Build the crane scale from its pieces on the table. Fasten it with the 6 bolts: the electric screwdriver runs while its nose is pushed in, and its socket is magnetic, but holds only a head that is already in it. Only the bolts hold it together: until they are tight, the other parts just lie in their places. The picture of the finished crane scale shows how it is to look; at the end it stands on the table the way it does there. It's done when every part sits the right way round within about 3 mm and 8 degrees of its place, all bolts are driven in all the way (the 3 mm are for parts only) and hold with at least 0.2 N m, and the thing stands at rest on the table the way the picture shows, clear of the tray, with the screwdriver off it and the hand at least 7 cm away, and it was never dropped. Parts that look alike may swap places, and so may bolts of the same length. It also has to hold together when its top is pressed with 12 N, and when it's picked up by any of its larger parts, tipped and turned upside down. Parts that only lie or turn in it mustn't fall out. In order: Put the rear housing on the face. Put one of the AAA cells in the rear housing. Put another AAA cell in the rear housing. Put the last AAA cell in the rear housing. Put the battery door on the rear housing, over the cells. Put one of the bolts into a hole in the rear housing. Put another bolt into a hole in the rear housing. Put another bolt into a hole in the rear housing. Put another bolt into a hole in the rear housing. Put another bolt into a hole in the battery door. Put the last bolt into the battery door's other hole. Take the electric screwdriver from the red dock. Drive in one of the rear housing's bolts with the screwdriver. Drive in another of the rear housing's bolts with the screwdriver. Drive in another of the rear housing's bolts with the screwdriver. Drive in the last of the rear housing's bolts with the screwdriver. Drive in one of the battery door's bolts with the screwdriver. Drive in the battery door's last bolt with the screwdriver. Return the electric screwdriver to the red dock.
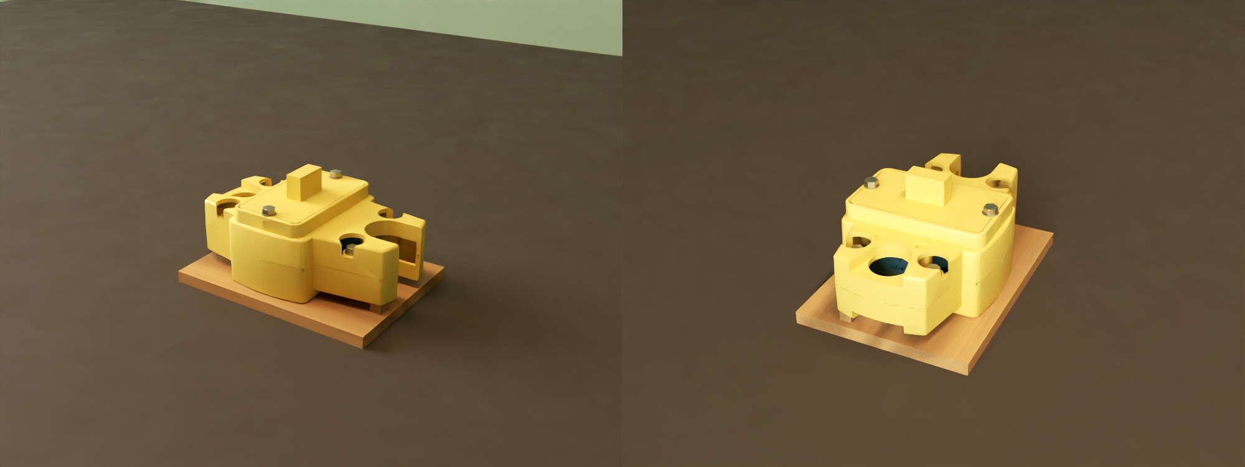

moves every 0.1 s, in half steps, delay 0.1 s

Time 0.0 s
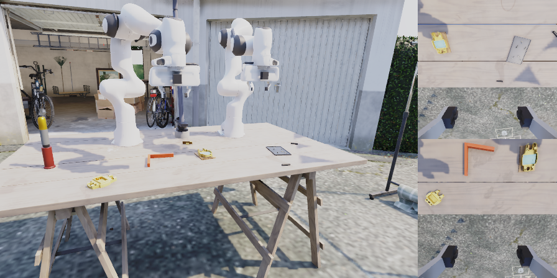C516 R463528498500600500594500534080e388451589 L561524560500600500594500534080e539448676

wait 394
R494506499 L506504501500500500460
R480520495 L523512504500500500460
R463536485500492500500 L542526508500504500460
R447550476500474500500 L560538512500514500466
R432560472500454500500 L573550513498528499500
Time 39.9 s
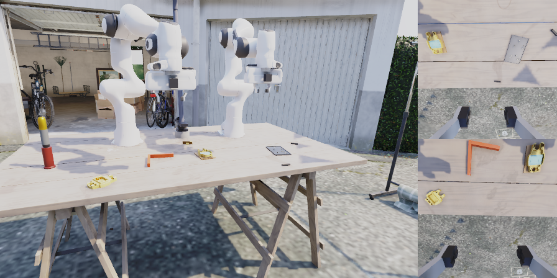C516 R456535495500600500591500542080e387451588 L568529561500600500596500529031e540448675

R424570470500438500500 L583556515496542498500
R419574470500430500500 L588558520496552500500
R418578472500428500500 L588560524496556500500
R416578473500428500500 L585560530496556500500
R417576474500428500500 L583562531496556500500
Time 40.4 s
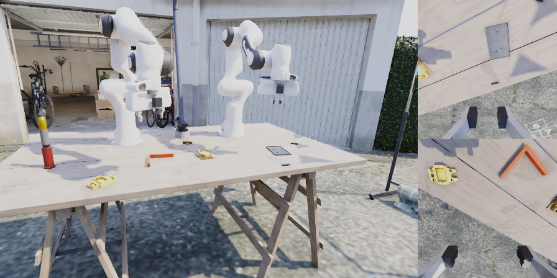C516 R435554488500600501549499587080e386452583 L591544567499600497599501483026e546447669

R415576469500428500500 L581564534496556500500
R418578468498428499500 L579566538496554500500
R417580469500428500500 L578564542496554500500
R416578471500428500500 L574564546496554500500
R417578469500428500500 L569564551496556500500
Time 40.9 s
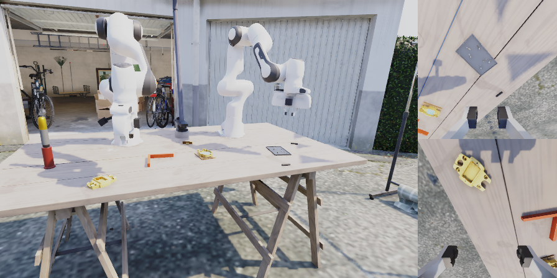C516 R413575480500600501483499599080e385456572 L611561577495600495577500437026e553448660

R420578468498428499500 L567564556497554501500
R425580471498428499500 L565566560499554502500
R433584474500430500500 L562564563499554502500
R445582480500440500500 L557564569497556503500
R463572485500460500500 L550562575497556503500
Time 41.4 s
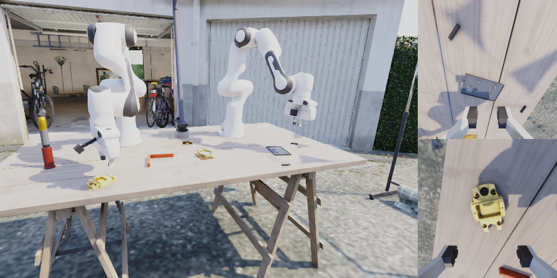C516 R394596473500600501428499569080e381466556 L628578593491599496536500407026e561451649

R479556493498478499500 L544564577499554502500
R493540497498490499500 L538564576501554503500
R498524499 L534566575501554503500
L533568572501552503500
R500502500 L527568558501544503500
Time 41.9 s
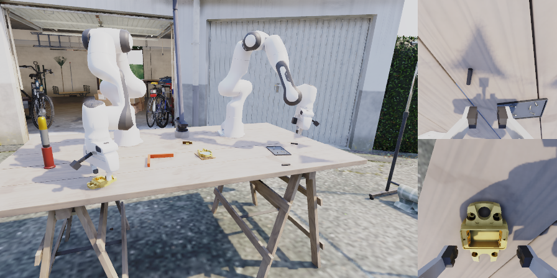C516 R392606472500600501420500561080e379471550 L638595613487599502486500401026e572458639

L520564539500528500500
L510554522500514500500
L504542511
L501526503
L498512499
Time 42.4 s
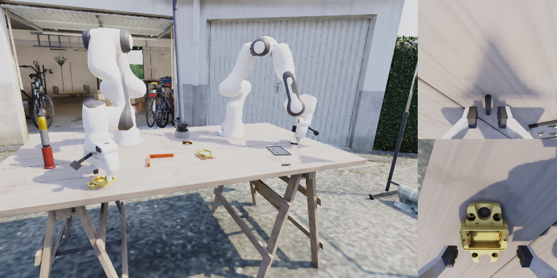C516 R392606472500600500421500561080e379471550 L641608619486599504472500404026e581465634

hold
hold
L500500500
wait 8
R501506498
R501512492
R501518492
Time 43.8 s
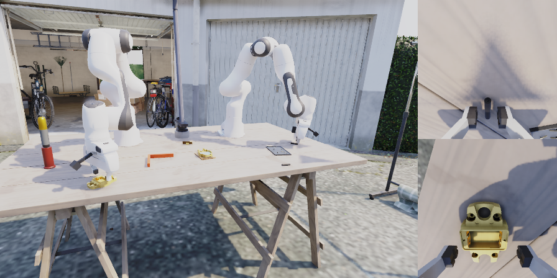C516 R392606471500600500421500561080e379472549 L641608619487599504472500404026e581465634

R501516494
R499514497
R501510498
R500508500
hold
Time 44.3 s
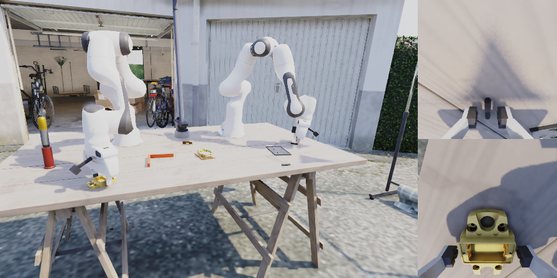C516 R392610470500600500421500561080e380474547 L641608619487599504472500404026e581465634

R500502500
hold
R500502500498500499460
R500500500498500499460
R500500500500500500460
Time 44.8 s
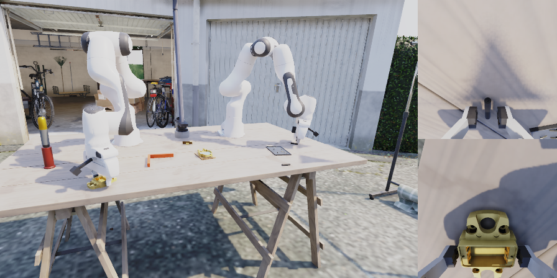C516 R392610470500600500421501561069e379474546 L641608619487599504472500404026e581465634

R500500500500500500490
R500500500500500500490
R500500500500500500490
hold
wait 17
R500488500
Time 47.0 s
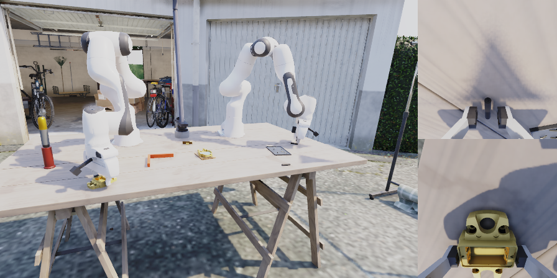C516 R392610470500600500421500561068e379474546 L641608619486599504472500404026e581465634

R503468499
R515446507500498500500
R529432524500492500500
R549436542500484500500
R566452558502478501500
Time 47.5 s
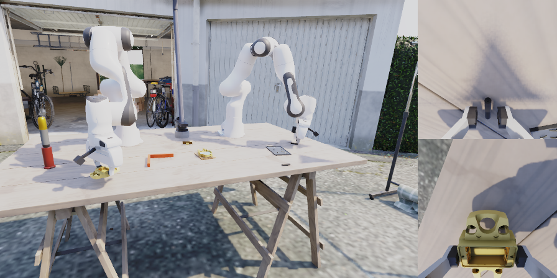C516 R398597474501600499417501556068e380465556 L641608619486599503472500404026e581465634

R578472570502474501500
R582482572500472500500
R582492572500472500500
R584498571502472501500
R584502573502474501500
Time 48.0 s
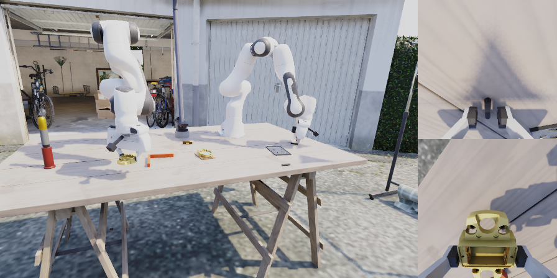C516 R419593493500600499406500534068e385459566 L641608619486599504472500404026e581465634

R584502573500474500500
R585500573501474498500
R587498574501472498500e529494524
R585500573502472501500
R586500572500472500500
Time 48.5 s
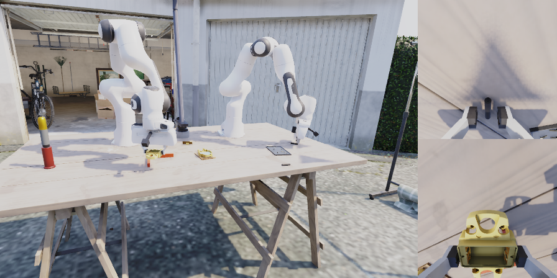C516 R441593512500600500401500510068e392457572 L641608619486599504472500404026e581465634

R586498572500474500500
R586498576501474498500
R585500575501474498500
R584502573500472500500
R584502571500472500500
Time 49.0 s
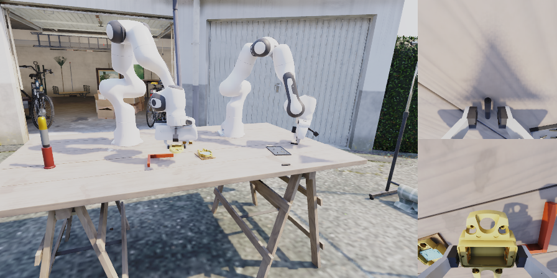C516 R464593531500600499401500486068e399458575 L641608619487599504472500404026e581465634

R586502572500472500500
R586504572501474498500
R588506572501474498500
R582510567501476498500
R571518562500480500500
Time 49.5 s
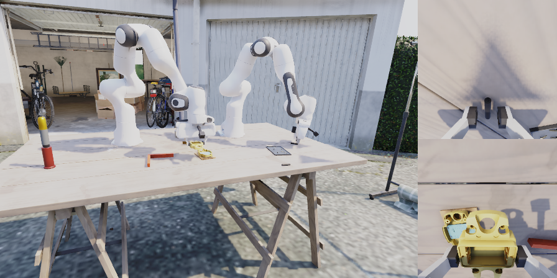C516 R486594550500600500407500462068e408462575 L641608619487599504472500404026e581465634

R550526544500488500500
R526534525
R510532507
R501526503501500498500e517514497
R500514500
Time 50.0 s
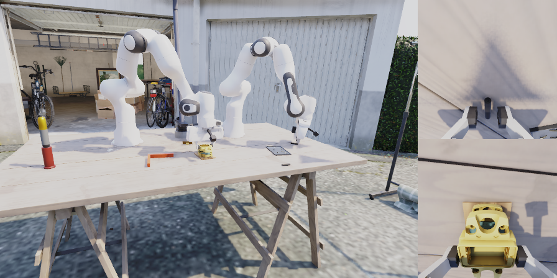C516 R494602557500600500410500457068e416468573 L641608619487599504472500404026e581465634

R498506499
R500502500
hold
hold
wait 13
R500504500
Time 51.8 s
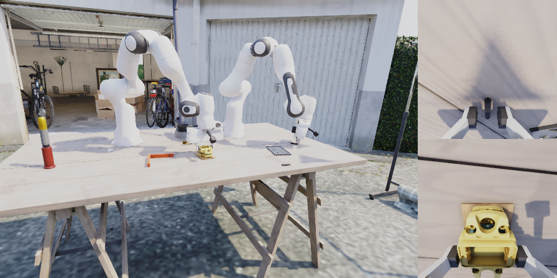C516 R494603557500600500409500458068e416468573 L641608619487599504472500404026e581465634

R500506500
R500508500
R501506498
R500506500
hold
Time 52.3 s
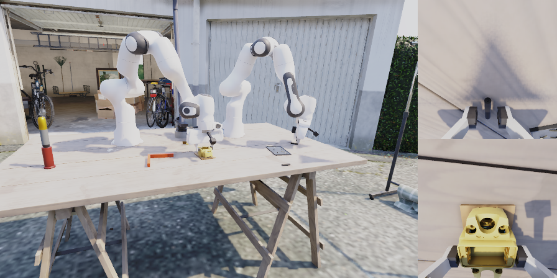C516 R494604556501600500409501458068e417469573 L641608619487599504472500404026e581465634

R501504498
hold
R498504504
R497504507
R495504502
R497504497
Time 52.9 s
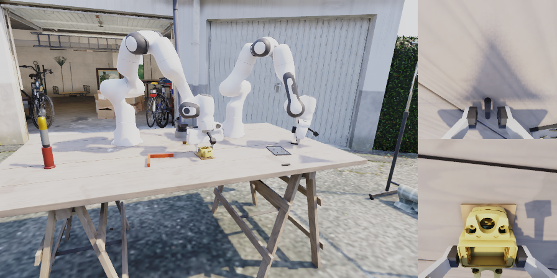C516 R494604557501600500409501458068e417469573 L641608619487599504472500404026e581465634

R500504500500500500500
hold
R498502504
R496500500
R499500497
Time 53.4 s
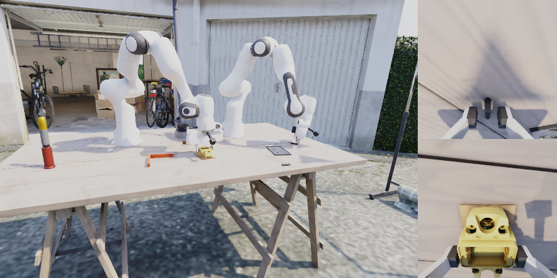C516 R493605557501600500409501458068e417469573 L641608619487599504472500404026e581465634

R503500497
R500500500
R497500503
R501500498
hold
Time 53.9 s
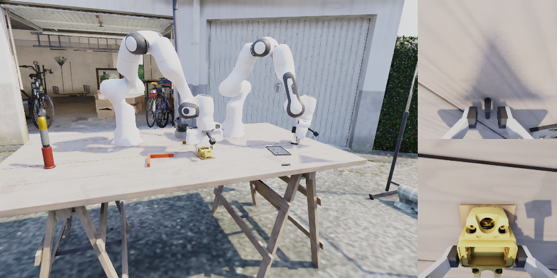C516 R493605557501600500409501458068e417469573 L641608619487599504472500404026e581465634

R502500501
R500500504
R499502502
hold
R499502497
hold
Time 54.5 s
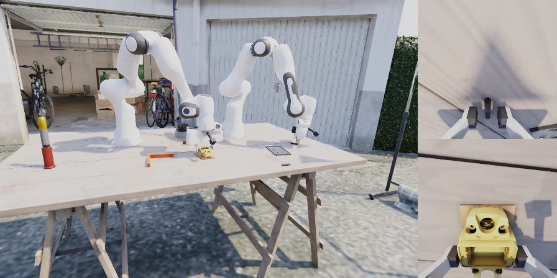C516 R493605557501600500410501457068e417469573 L641608619487599504472500404026e581465634

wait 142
R500502500500500500514
hold
hold
hold
R501500498
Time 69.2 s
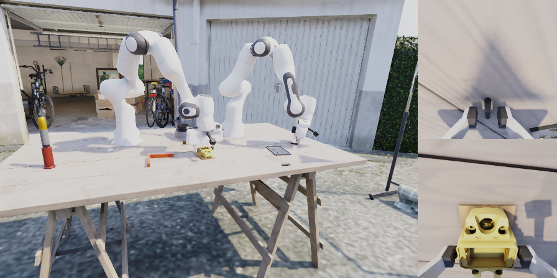C516 R493605557501600500410501457080e417469573 L641608619487599504472500404026e581465634

L500506500
L498514499
R500488500 L498516499500502500500
R498468499 L498512499
R486448492500502500500 L500508500
R468436483500504500500 L500506500
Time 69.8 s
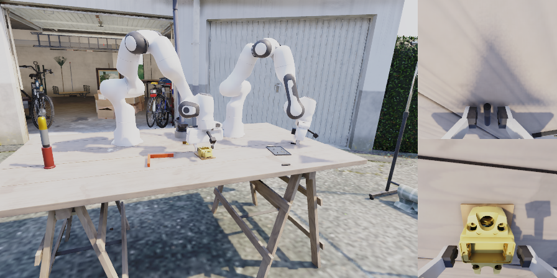C516 R493601556501600500409501458080e414466575 L640611619486599504471500404026e583467632

R443434470500508500500
R424440459500514500460 L500500500500500500474
R409452453499520502460
R408456452499522502460
R406460451499524502460
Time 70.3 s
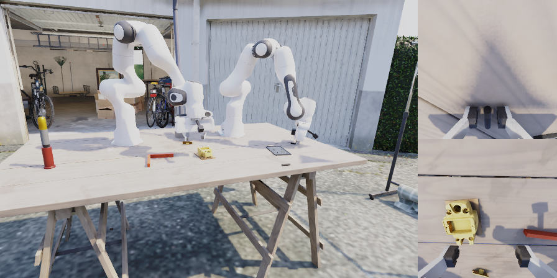C516 R475586547501600499405501468062e397454585 L640612619486599504471500404011e583467632

R404460450500526500472
R402462449499526502500
R405462448499526502500
R405464448499526502500
R404462450499526502500
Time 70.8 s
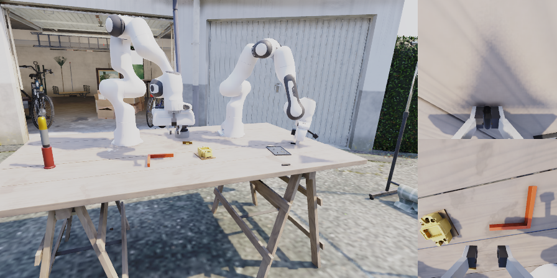C516 R451575534501600498400501491026e386449598 L640612619486599504471500404009e583467632

R402464454497524501500
R401466458497524501500
R400466459499526502500
R399466461499526502500
R395466466498526504500
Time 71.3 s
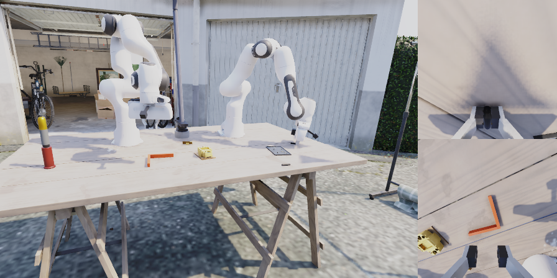C516 R425566523501600496401501513026e378447610 L640612619486599504471500404009e583467632

R392468471498524504500
R393468478499524502500
R393468485499526502500
R394468487497526501500
R392470491497526503500
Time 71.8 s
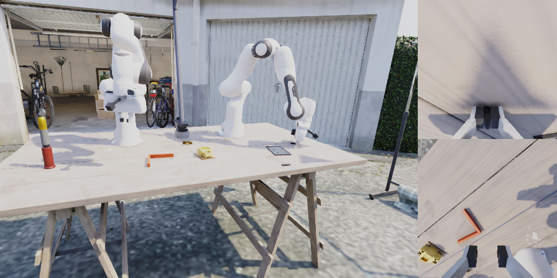C516 R398558517499600495406501535026e373448621 L640612619486599504471500404009e583467632

R390470497498526504500
R387470502499526502500
R387472508499526502500
R389476514498524504500
R391478517498524504500e515508526
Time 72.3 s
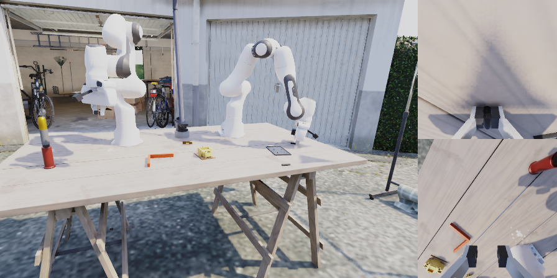C516 R369550517497600494417501555026e372451630 L640612619486599504471500404009e583467632

R390480521499526502500
R391482523499526502500
R391482528498526504500
R393484533500526504500
R395486538500526504500
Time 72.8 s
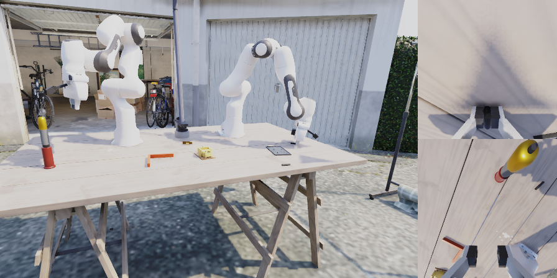C516 R341545524494600493431501572026e375452635 L640612619486599504471500404009e583467632

R395484543499524502500e518502504
R396484550499524502500
R399494553500526504500
R404510553500526504500
R413538547501526503500
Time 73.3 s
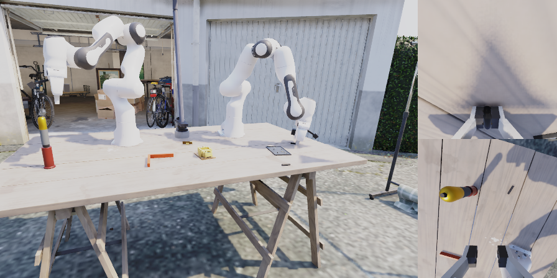C516 R314542536491599495449500586026e378452634 L640612619486599504471500404009e583467632

R426566539499526502500
R442590527500524504500
R454600519500524504500
R467608514500526504500
R475610513498526504500
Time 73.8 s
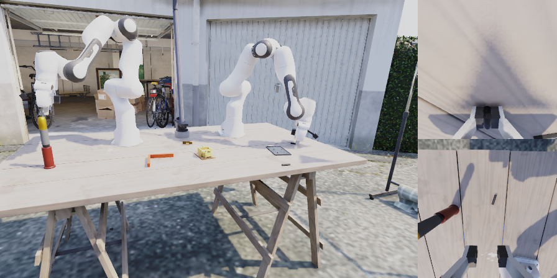C516 R298562544489599497470500595026e369448616 L640612619486599504471500404009e583467632

R482612512498524504500
R489614510499524502500
R493612506499520502500
R494610504498516504500
R496598500500512504500
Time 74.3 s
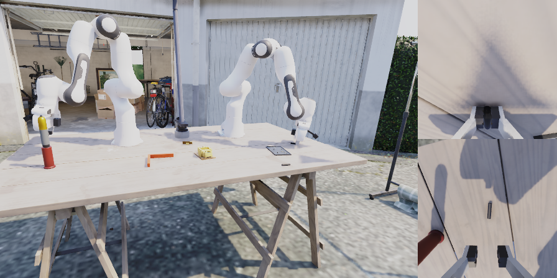C516 R294590546487599498490501600026e353453586 L640612619486599504471500404009e583467632

R497584501
R496562500499502502500
R499544502
R500524500
R500510500500500500500
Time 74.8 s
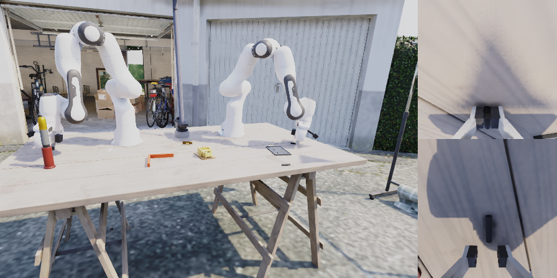C516 R294607546486599499495500600026e342462573 L640612619486599504471500404009e583467632

hold
hold
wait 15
L500496500
L500480500
L498460499
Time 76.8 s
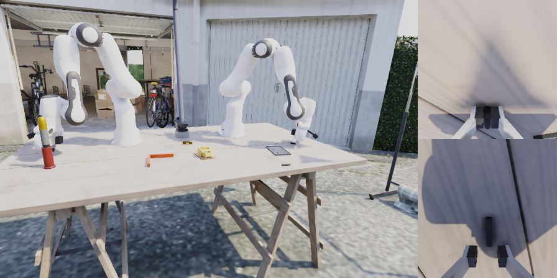C516 R294608546486599499495500600026e342462573 L640611619486599504471500404009e582466633

L487440490501496498500
L469432475501494498500
L449438453499490497500
L429454439499488497500
L415472427499486497500
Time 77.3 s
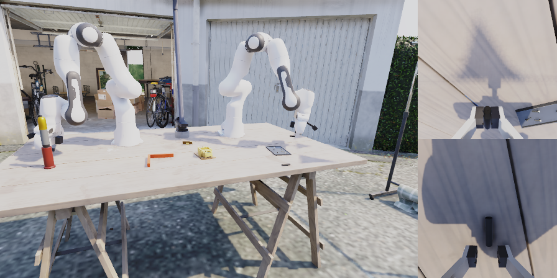C516 R294608546486599499495500600026e342462573 L632596612489599502477500403009e569456641

L411482425499486497500
L409488429499486497500
L410488431500486496500
L409490435499486497500
L406494436499486497500
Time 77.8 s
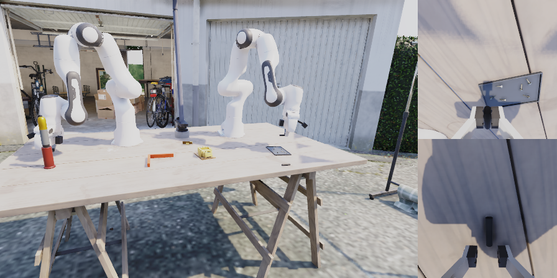C516 R294608546486599499495500600026e342462573 L609592593492600501491500400009e559452644

L405496438499486497500
L404496440500486496500
L403496443500486496500
L398496448500486496500
L399494452499486497500
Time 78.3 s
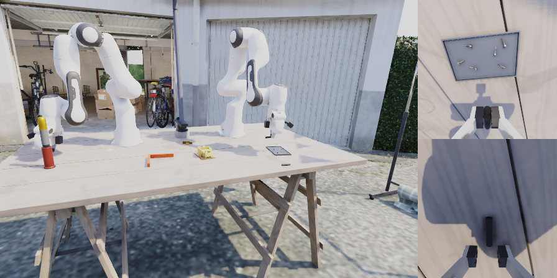C516 R294608546486599499495500600026e342462573 L583591578496600500505501400009e552452642

L400492455499486497500
L399490457499486497500
L395490460500486496500
L393492465500486496500
L390494471502486496500
